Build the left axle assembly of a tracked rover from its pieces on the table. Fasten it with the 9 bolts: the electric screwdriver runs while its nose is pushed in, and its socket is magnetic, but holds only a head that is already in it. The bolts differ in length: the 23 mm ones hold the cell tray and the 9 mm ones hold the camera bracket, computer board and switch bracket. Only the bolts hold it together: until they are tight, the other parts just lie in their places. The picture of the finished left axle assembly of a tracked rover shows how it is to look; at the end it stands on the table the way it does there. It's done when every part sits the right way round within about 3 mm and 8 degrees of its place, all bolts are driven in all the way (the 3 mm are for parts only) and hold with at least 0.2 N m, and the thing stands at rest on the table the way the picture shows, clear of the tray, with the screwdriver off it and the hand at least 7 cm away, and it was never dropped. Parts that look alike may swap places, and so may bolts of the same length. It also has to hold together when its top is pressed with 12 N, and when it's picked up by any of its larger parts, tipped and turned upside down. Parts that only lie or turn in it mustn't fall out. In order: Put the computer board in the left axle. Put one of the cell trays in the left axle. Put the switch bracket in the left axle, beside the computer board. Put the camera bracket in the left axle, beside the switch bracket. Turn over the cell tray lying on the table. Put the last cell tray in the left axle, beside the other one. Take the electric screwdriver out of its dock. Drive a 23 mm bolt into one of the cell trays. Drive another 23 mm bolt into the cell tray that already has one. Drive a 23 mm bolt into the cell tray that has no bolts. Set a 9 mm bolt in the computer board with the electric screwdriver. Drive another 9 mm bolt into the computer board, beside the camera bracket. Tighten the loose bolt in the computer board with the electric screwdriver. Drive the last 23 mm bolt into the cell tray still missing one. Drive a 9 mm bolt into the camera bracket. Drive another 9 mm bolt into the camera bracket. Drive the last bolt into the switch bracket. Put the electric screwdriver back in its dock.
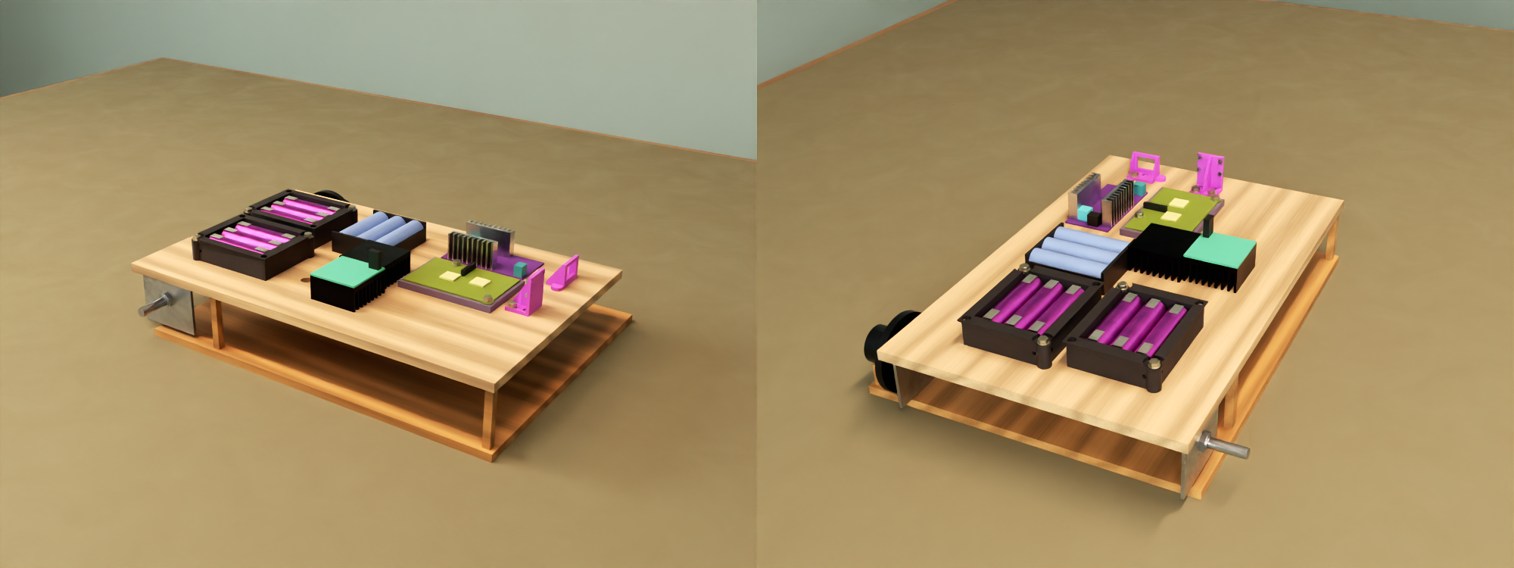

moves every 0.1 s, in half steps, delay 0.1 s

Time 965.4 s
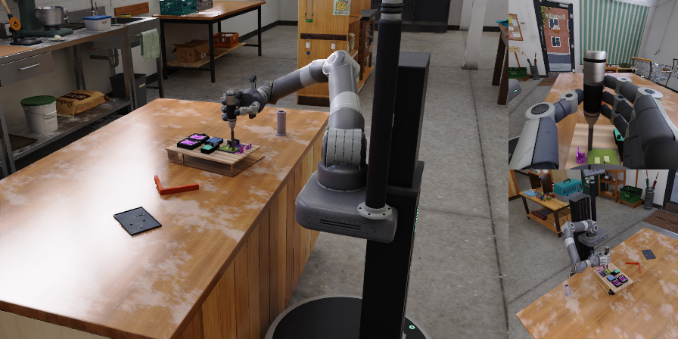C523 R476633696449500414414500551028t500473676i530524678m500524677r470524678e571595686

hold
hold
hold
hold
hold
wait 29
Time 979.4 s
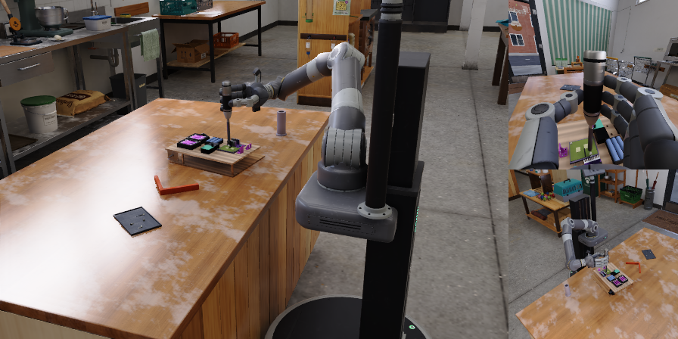C523 R473630711426500433433500574028t500473676i530524678m500524677r470524677e574588682

hold
hold
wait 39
Rr500486495
R500502500
R498506502498500500500
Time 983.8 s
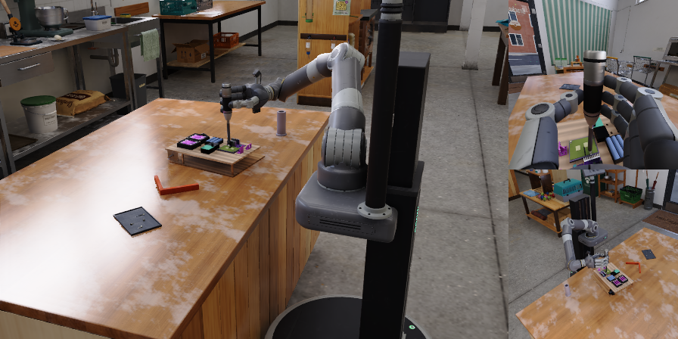C523 R473631711426500433433500574028t500473676i530524678m500524677r470524677e574588682

R498510502
R498510502
R500508500
R500506500
R500504500
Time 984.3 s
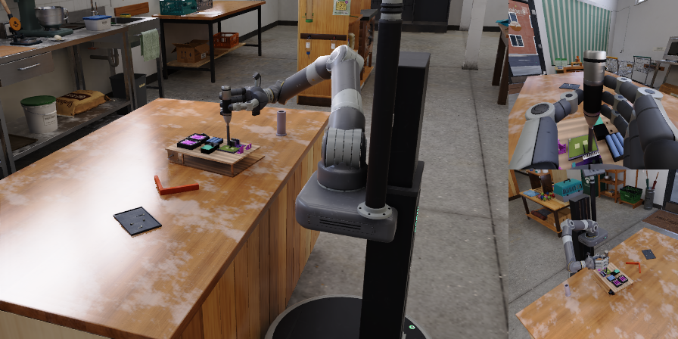C523 R472633711426499433433501574028t500473676i530524678m500524677r470524677e574590684

R500506500
R500508500
R500510500
R500512500
R500512500
